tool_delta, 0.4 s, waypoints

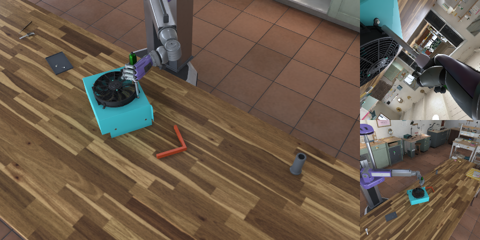R -241 1062 1127, -98 9 18, -16 12 -98, 0, tips 35 65 102, 19 32 74, 5 29 74, -8 26 68, -19 28 64. Base. Camera 1344, 0 77 63, 100 0 0

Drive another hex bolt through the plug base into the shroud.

R497499503498504496500t499501499i500499498r500500500l502501490 B500500500
